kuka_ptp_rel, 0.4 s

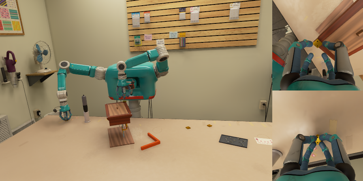R joints 89 103 -122 114 -88 49 2, 318 -521 25, 0 0 -100, -94 -35 0, 13, tips 0 -12 120, 14 0 121, 0 15 122, -15 0 121. L joints 122 32 -96 92 -57 74 96, 412 9 245, 0 0 -100, 94 34 0, 39, tips 0 26 123, 26 0 123, 0 -26 123, -26 0 123. Torso joints 377. Base. Camera 1692 314 643, -95 -16 -27, -15 99 -7

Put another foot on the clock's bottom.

R: PTP_REL {A1 3.90, A2 5.88, A3 4.55, A4 1.95, A5 4.46, A6 8.00, A7 -3.73}
R: GRIP(0.0)
L: GRIP(39.2)
